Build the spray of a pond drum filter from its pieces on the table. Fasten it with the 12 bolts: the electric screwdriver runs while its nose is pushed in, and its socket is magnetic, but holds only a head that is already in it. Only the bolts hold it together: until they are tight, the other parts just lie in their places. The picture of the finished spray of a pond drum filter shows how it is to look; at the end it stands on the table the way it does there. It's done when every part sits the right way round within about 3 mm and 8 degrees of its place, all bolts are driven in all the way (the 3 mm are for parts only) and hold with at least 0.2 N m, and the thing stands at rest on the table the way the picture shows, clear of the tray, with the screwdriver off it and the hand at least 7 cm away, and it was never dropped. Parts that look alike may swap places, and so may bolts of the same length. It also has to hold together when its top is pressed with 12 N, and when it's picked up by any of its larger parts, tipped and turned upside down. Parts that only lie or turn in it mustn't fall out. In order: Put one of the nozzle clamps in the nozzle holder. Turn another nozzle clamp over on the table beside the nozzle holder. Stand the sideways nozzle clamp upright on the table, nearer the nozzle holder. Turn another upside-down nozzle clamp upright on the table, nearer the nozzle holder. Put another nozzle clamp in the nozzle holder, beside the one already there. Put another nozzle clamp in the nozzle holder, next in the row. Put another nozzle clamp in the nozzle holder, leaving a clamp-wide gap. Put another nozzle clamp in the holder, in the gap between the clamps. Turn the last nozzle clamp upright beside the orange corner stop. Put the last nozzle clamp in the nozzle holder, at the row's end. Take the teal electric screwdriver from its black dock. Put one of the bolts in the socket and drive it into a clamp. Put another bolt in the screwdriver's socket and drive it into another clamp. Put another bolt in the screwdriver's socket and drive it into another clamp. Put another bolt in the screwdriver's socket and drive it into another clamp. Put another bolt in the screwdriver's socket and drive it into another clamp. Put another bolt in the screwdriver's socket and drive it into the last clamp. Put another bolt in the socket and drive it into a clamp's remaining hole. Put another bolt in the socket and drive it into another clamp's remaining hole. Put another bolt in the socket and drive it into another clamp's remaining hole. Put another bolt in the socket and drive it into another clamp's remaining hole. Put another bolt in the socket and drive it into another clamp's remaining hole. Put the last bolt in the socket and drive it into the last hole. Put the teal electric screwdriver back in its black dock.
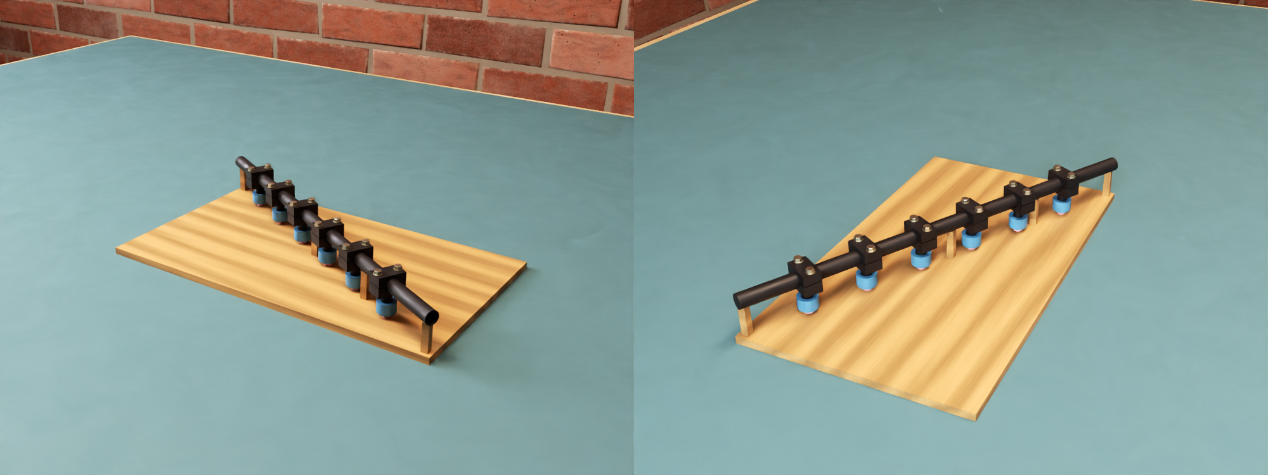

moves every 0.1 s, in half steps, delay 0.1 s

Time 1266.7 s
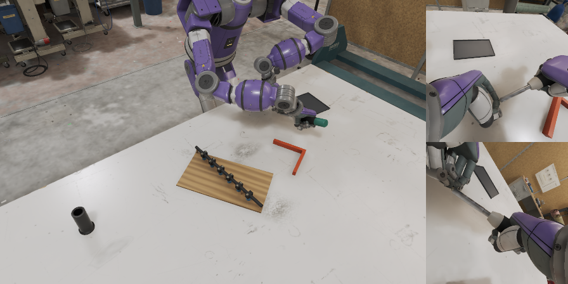C544 R596696474522593471580500561000t535564603i520538568m505537567r490535560e499654495 L574696505492571430419454464000t517460606i519447607m507456565r490458558e618624552

hold
hold
hold
L501498498502500501500t501498499i501504497m500500501r500500501
Ri501508490 L503496497507502504500
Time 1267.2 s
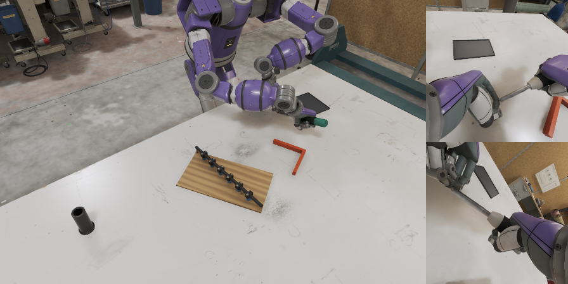C544 R596696474522593471580500561000t535564603i520538567m505537567r490535560e499654495 L574696505492571430419454464000t517460606i519447607m507456565r490458558e618624552

Rm501508493 L505494494510502505500m500500501
L504492493m500500501r500501501
L506492492
L507492489
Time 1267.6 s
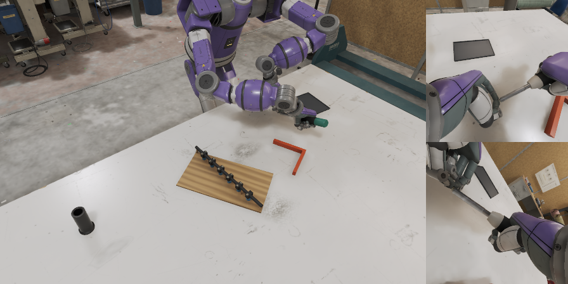C544 R596695474522593471580500560000t535564603i520538568m506537567r490535560e499654495 L574696504489574434420454462000t517460606i519447607m507456567r490458559e619622552

Ri500509489m500508493 L509492489
Rr500510493 L507492489
hold
L506494492
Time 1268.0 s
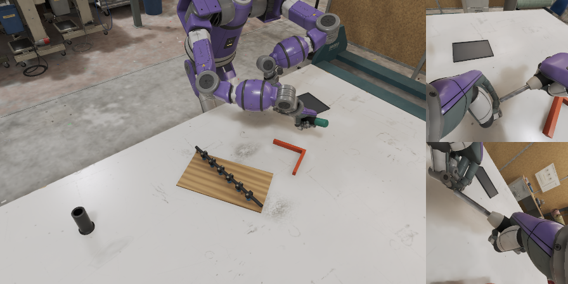C544 R596695473521594472580500561000t535564603i520538567m506537567r490535560e499654495 L575695503489574434420454462000t517460606i519447607m507456567r490459560e620622552

Lt501497499i501505497
Lr500499499
Lt501496498i501506496m500500499r500499498
Lt503495498i502507495m500500498
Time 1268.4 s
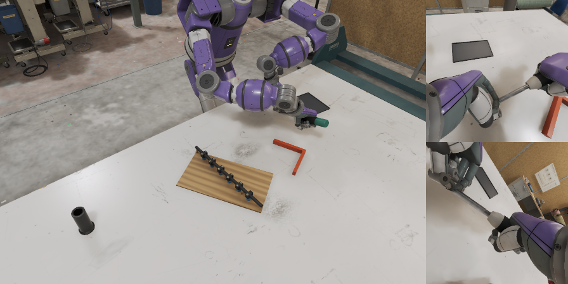C544 R596695473521594472580500560000t535564603i520538567m506537567r491535560e500653495 L575695503489574434420454462000t516460606i519447608m507456567r490459560e620621552

Ri501508490 L502498499500500500500t502496499m500500497r500499498
Rm499508493 L499502504502500501500t502497499r500499498
L498504507502500501500t501499500i500506495m500499498
L498504507503500503500i499505496m500499500
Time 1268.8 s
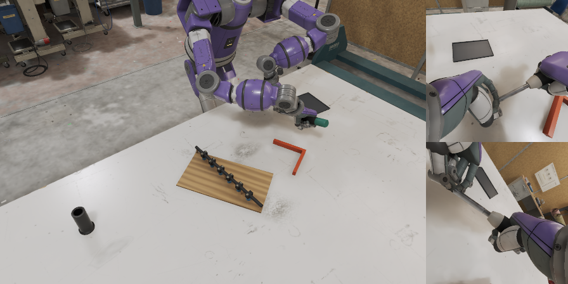C544 R596695474521594472580500560000t535564603i520538568m506537567r491535560e499654495 L575695504488575435420454462000t518459605i521447609m507456564r490457557e620622552

R498502501495498497500r499509493 L500500506505500503500i500506495
L499498504505500503500i500504497m500500501
Ri502508490 Lr500501501
Rm500508493
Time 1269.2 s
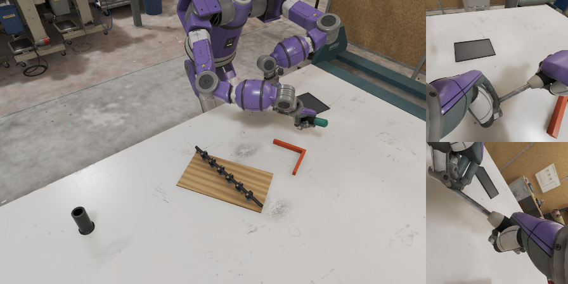C544 R596695474522593471580500561000t535564603i520538568m505537567r491535560e499654495 L574696505487576437421454460000t518460606i519447608m507455564r490457556e620622553

hold
hold
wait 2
Ri501508490
Rm500508493
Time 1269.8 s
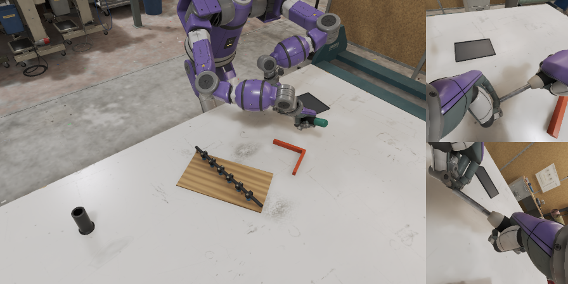C544 R596696474522593471580500561000t535564603i520538568m505537567r491535560e499654495 L574696505487577437421454460000t518460606i519447608m507455564r490458557e620622553

hold
Ri500508489 L498500501t500498500i501504497
L497504503
L494508506m500501501r500500501
L492508509t499499499i501503497m500501502
L493506511i501503498r500500501
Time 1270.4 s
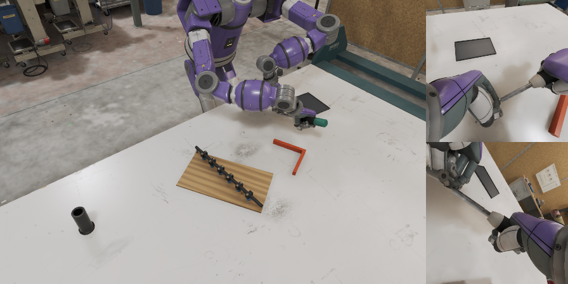C544 R595696474522593471579501561000t535564603i520538567m505537567r491535560e498654495 L573697505487577437421454460000t519460606i519447608m507456565r490458558e620623553

L491506513r500500501
L491504513m500500501
L494502508t500498499i500502499r500501501
Rm501508494 L499502502t500498499i499501500m500500501r500501501
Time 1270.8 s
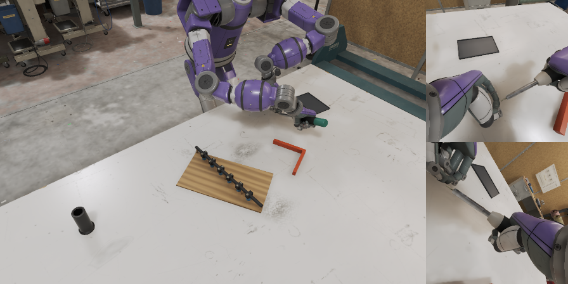C544 R596696474522593470579500561000t535564603i520538567m505537567r491535560e498654495 L572698508487576437421454460000t518460606i520449607m507456567r490458559e619624552

hold
L500498500i500501500r500500501
Lm500500501
Rm500508493 Lt500498499
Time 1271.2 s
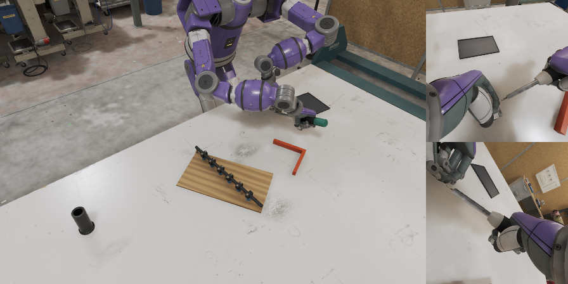C544 R596696474522593470579500561000t535564603i520538568m506537567r491535560e498654495 L572698508487576437421454460000t518460606i519449607m507456567r490459560e619624552

Ri501509490
hold
hold
hold
Rm499508493
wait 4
Ri502508489
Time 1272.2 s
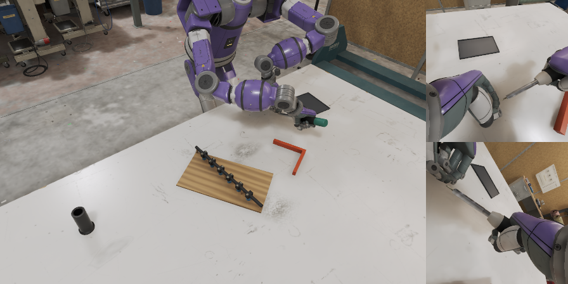C544 R596696474522593470579500561000t535564603i520538568m505537567r491535560e498654495 L572698508487576437421454460000t517460606i519449607m507456568r490459560e619624552

hold
Rr499509492
hold
Rm500508493
Ri501508489
hold
R500498500
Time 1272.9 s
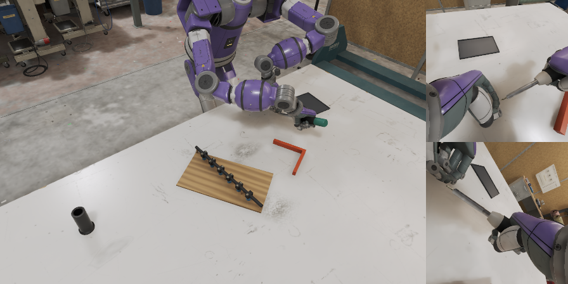C544 R596696474522593470579500561000t535564603i520538567m505537567r490535560e498654495 L572698508487576437421454460000t517460606i519449607m507456568r490459560e619624552

R503496495r499509493 L499498504t500500499i500499500m500500502r500500501
R503490491 L500494508t500504500i499494500r500501504
R499480484496504501500 L501488510t500506501i499492501r500501505
R491468478490510501500i500509490m501508493 L502486512t500506501i499493501m499500502r500501504
R473454475484516503500 L499488511
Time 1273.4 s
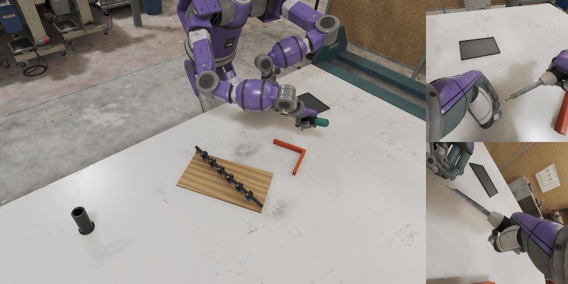C544 R596694472522593469580501560000t535564603i520538567m505537567r490535560e499653494 L572697509487576437421454460000t517463606i519444607m507456570r490460564e620623553

R458442473480522502500 L500492508m500500502r500500501
R447436470478526503500 L499496504m500500502
R445436471476526503500 Lm500500502
R443434470474526504500m500508493 Lm500500502
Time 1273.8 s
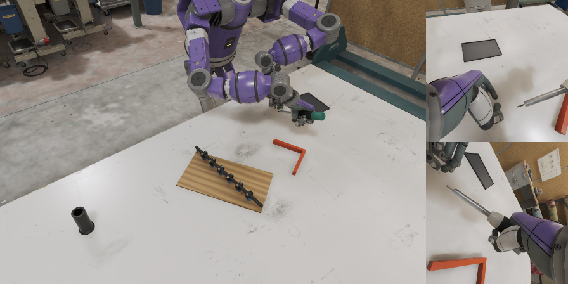C544 R588683465515587454588510547000t535564603i520538568m506537567r490535560e491650491 L572695511487576437421453460003t517466606i518440608m506456572r490460566e621622553

R441434470474528504500
R441436472475528506500i501508489r499510494 Lm500500501
R441434470475528506500
R443434471474528504500m499508494
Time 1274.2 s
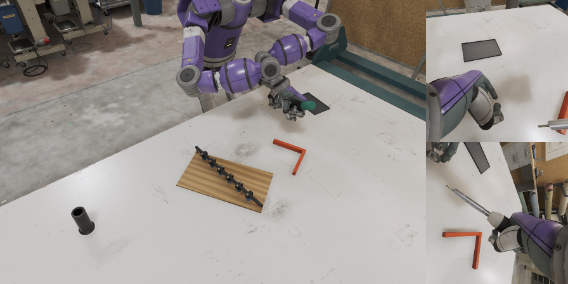C544 R575669458501577436595519526000t535564603i520538568m506537567r490535560e482645489 L572695511487576437421454460003t517467607i518440608m506456574r490460566e621622553

R443434470474528504500
R444438467474528504500
R445444463475528506500
R448460453476528505500
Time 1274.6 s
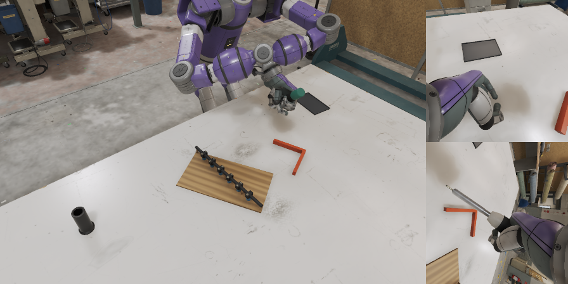C544 R562655451486563424597524502000t535564603i520538568m505537567r490535561e476640488 L572695511487576437421454460003t517467607i518440608m506457574r490460566e621622553

R451474442476528503500
R452490433474526504500
R454500424474528504500m500507493r500509493
R454508418474528504500
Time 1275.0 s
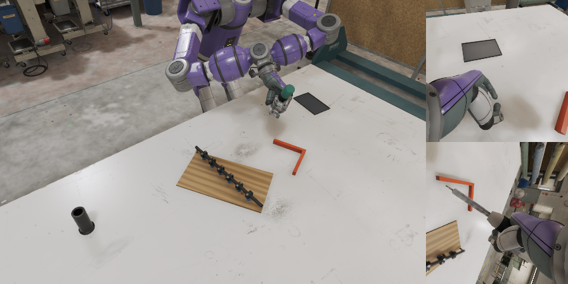C544 R551648439468548418594525478000t535564603i520538568m505537567r490535561e473638487 L572695511487576437421454460003t517467607i518440608m506457574r490460566e621622553

R458510417474528504500i502508489e498502501
R458508419474526504500r499509493
R456508419474526504500
R456510419474526504500
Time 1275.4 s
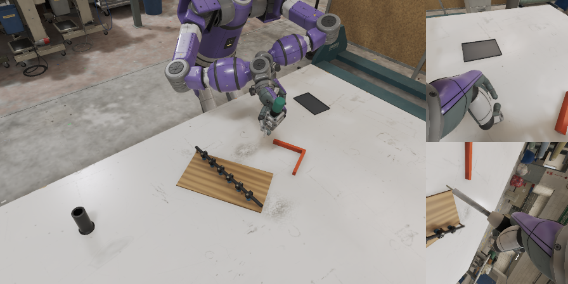C544 R540649422450530419586521454000t535564603i520538567m505537567r491535560e473639488 L572695511487577437421454460003t517467607i518440608m506457574r490460566e621622553

R456508417474526504500
R456508417476526503500
R456510419476526503500
R463514426478522503500i501509490
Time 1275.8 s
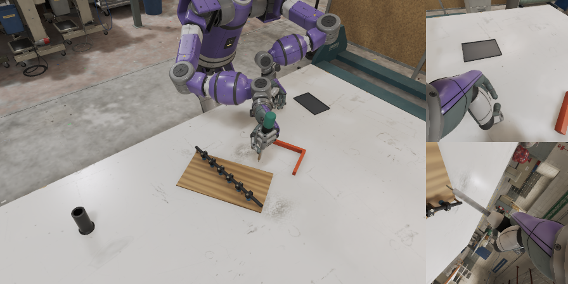C544 R530650405434514426575513435000t535564603i520538567m505537567r490535560e477641488 L572695511487576437421454460003t517467607i518440608m506457574r490460566e621622553

R469516440482518501500
R477520459486512502500
R487520479492506502500m501508493
R497518490i500508489
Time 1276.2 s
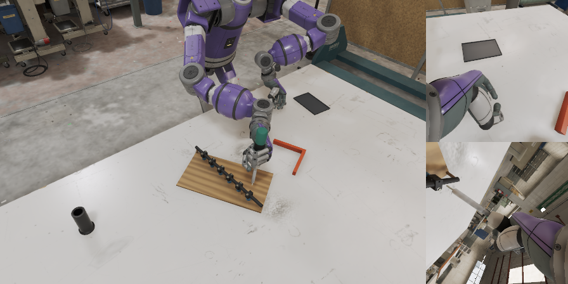C544 R522653392423502436564504424000t535564603i520538568m505537567r490535560e486642488 L572695511487577437421454460003t517467607i518440608m506457574r490460566e621622553

R499514498
hold
R500502500501500498500
Rm500508494
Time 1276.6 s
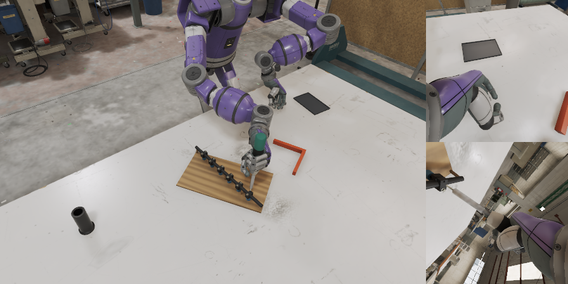C544 R522656391423501436564504423000t535564603i520538567m506537567r490535560e487643488 L572695511487577437421454460003t517467607i518440608m506457574r490460566e621622553

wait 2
Rm499508493
hold
R500498500
Ri501509490
R500498500501500498500
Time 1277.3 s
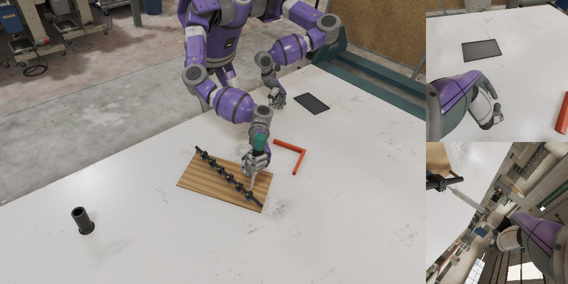C544 R522656391423501436564503423000t535564603i520538567m505537567r490535560e487643488 L572695511487577437421454460003t517467607i518440608m506457574r490460566e621622553

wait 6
Ri502508490
hold
hold
hold
hold
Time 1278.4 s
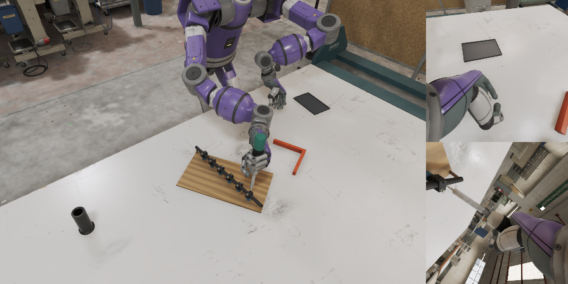C544 R522656391423502436564503423000t535564603i520538568m505537567r490535560e487643488 L572695511487577437421454460003t517467607i518440608m506457574r490460566e621622553

R501500502m501508494
R502504501
R502506501i501508489e502496499
R502506501
R500502500
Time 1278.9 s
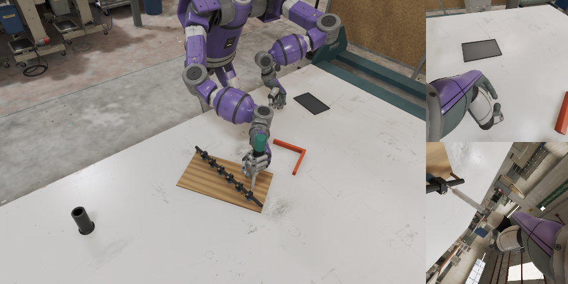C544 R522657391423502436564503423000t535564603i520538568m506537567r490535560e488643488 L572695511487576437421454460003t517467607i518440608m506457574r490460566e621622553

R500506500m499508493
Ri500509489
R500502500
hold
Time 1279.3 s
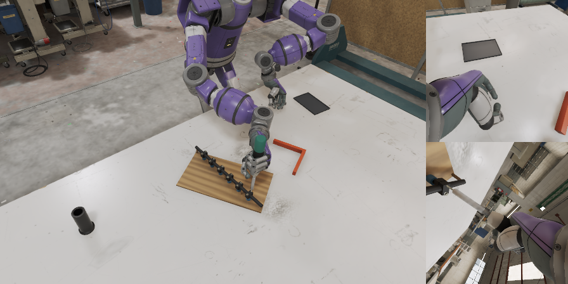C544 R522658391423502436564503423000t535564603i520538567m505537567r490535560e488643488 L572695511487577437421454460003t517467607i518440608m506457574r490460566e621622553

hold
hold
hold
R500502500
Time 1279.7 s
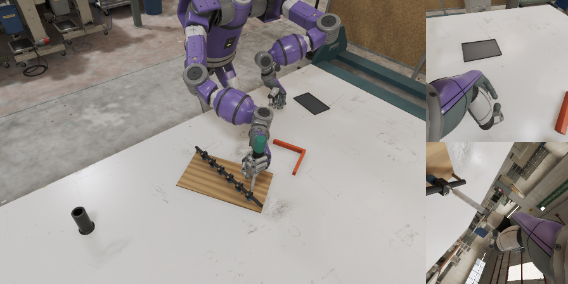C544 R522658391423502436564503423000t535564603i520538567m505537567r490535560e488643488 L572695511487577437421454460003t517467607i518440608m506457574r490460566e620622553

R501504502
R499506502
R498506501i501508490
R498506499
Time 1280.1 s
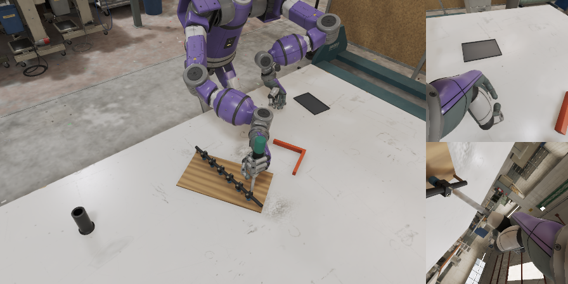C544 R522659391423502436564503423000t535564603i520538568m505537567r490535560e488644488 L572695511487577437421454460003t517467607i518440608m506457574r490460566e620622553

R499504498
R499504498
R498504501
R498506501
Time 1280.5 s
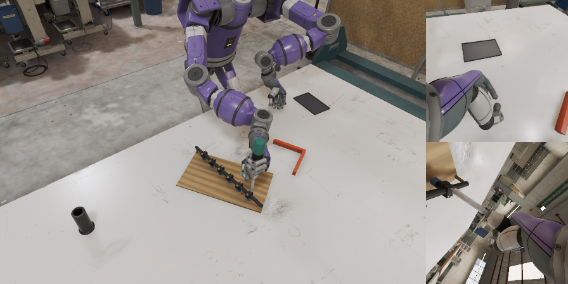C544 R522660391423502436564503423000t535564603i520538568m505537567r490535560e489644489 L572695511487576437421454460003t517467607i518440608m506457574r490460566e621622553

R498508499
R498510499m501508493 L500500500
R498510499i502508490
hold
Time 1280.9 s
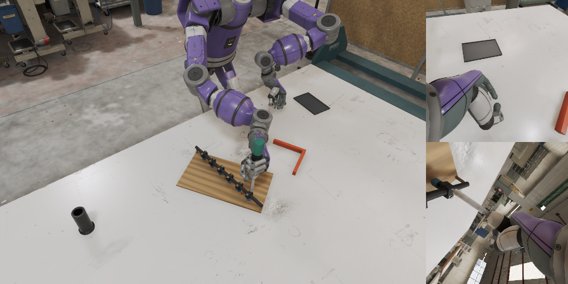C544 R521661391423503436564503423000t535564603i520538568m506537567r490535560e488644489 L572695511487576437421454460003t517467607i518440608m506457574r490460566e621622553

R500508500
hold
hold
Rm500508493
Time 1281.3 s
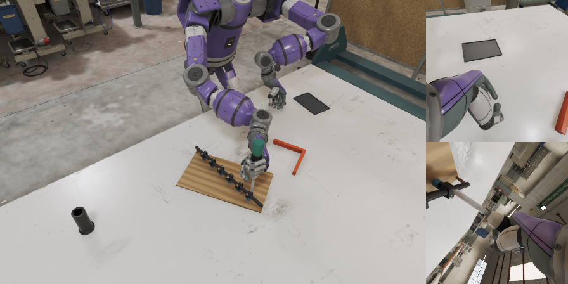C544 R521661390423504436564503423000t535564603i520538568m506537567r490535560e488644489 L572695511487576437421454460003t517467607i518440608m506457574r490460566e621622553

R500508500i501508490
Rm499508493
hold
hold
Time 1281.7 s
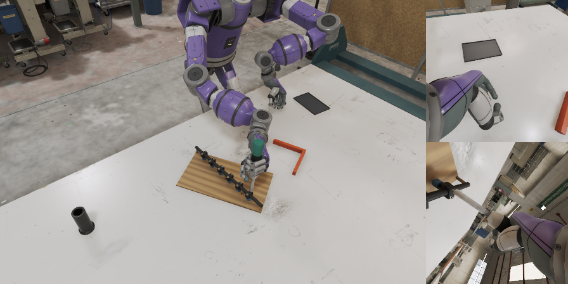C544 R521661390423504436564503423000t535564603i520538568m505537567r490535560e488644489 L572695511487576437421454460003t517467607i518440608m506457574r490460566e621622553

R500508500
hold
Ri500509490
R500508500
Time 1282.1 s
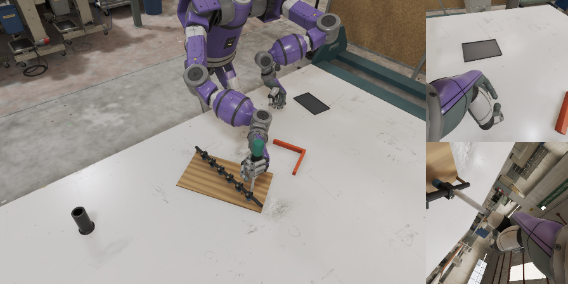C544 R521661390423504436564503423000t535564603i520538568m505537567r490535560e488644489 L572695511487576437421454460003t517467607i518440608m506457574r490460566e621622553

hold
Rr500509493
hold
R500508500
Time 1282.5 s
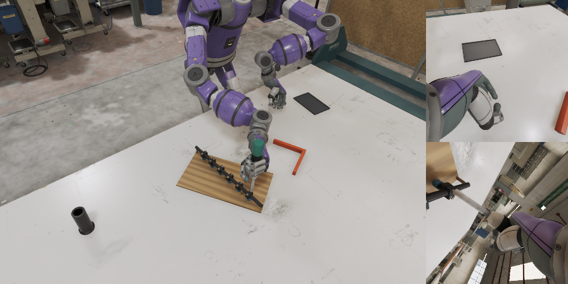C544 R521661390423504436564502423000t535564603i520538568m505537567r491535560e489645489 L572695511487576437421454460003t517467607i518440608m506457574r490460566e621622553

Rm501508493
Ri501508489
R500508500
hold
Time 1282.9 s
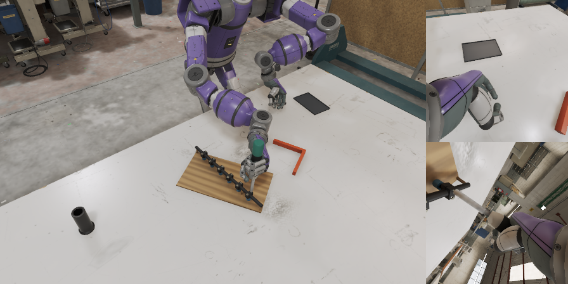C544 R521661390423504436564503423000t535564603i520538567m506537567r491535560e489645489 L572695511487576437421454460003t517467607i518440608m506457574r490460566e621622553

Ri502508490
hold
R501508502
Rr499509493
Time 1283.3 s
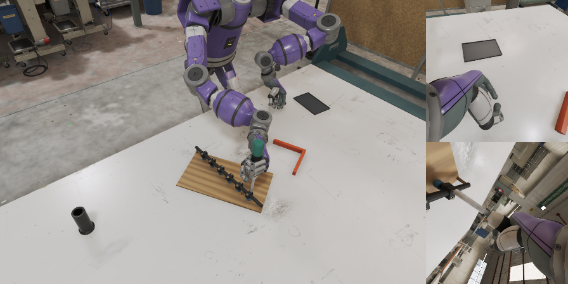C544 R521661390423504436564503423000t535564603i520538567m506537567r491535560e489645489 L572695511487576437421454460003t517467607i518440608m506457574r490460566e621622553

R500508500m499508493
hold
R500508500i501509490
hold
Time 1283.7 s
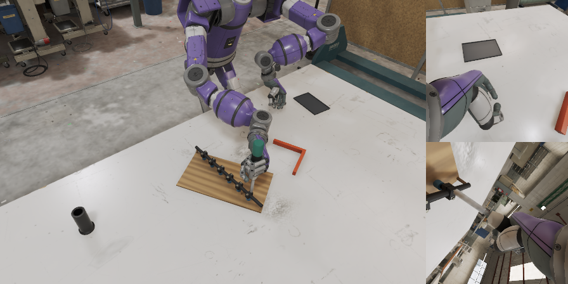C544 R521662391423503436564503423000t535564603i520538568m505537567r490535560e489645489 L572695511487576437421454460003t517467607i518440608m506457574r490460566e621622553

R500508500
hold
hold
R500508500
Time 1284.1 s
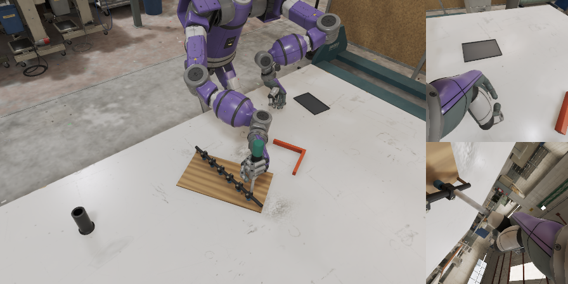C544 R521662391423504436564503423000t535564603i520538568m505537567r490535560e489645489 L572695511487576437421454460003t517467607i518440608m506457574r490460566e621622553

Ri501509490
hold
Rm500508494
R500508500
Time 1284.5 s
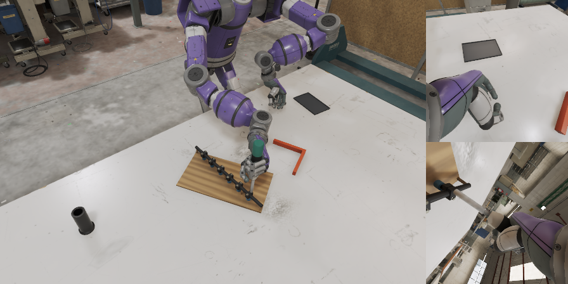C544 R521662390423503436564503423000t535564603i520538568m505537567r490535560e489645489 L572695511487576437421454460003t517467607i518440608m506457574r490460566e621622553

hold
hold
R500508500m501508493
hold
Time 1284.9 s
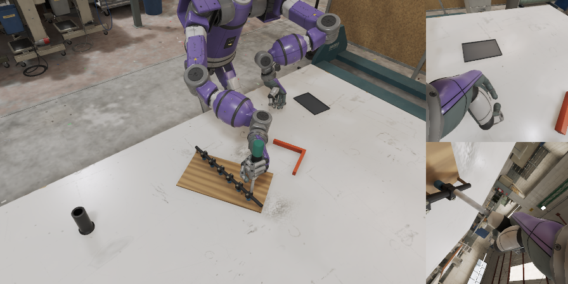C544 R521662390423503436564503423000t535564603i520538568m505537567r490535560e489645489 L572695511487576437421454460003t517467607i518440608m506457574r490460566e621622553

hold
R500508500i500508489
hold
hold
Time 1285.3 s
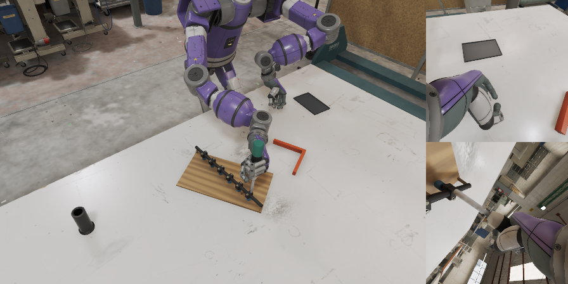C544 R521662390423503436564503423000t535564603i520538568m506537567r490535560e489645489 L572695511487576437421454460003t517467607i518440608m506457574r490460566e621622553

R500508500m500508493
hold
Ri501508489
hold
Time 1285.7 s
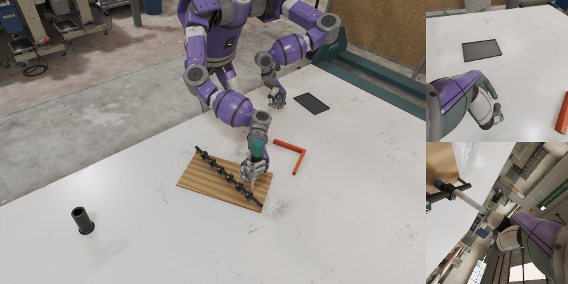C544 R521662390423503436564502423000t535564603i520538567m506537567r490535560e488645489 L572695511487576437421454460003t517467607i518440608m506457574r490460566e621622553

Rm499508493
hold
hold
hold
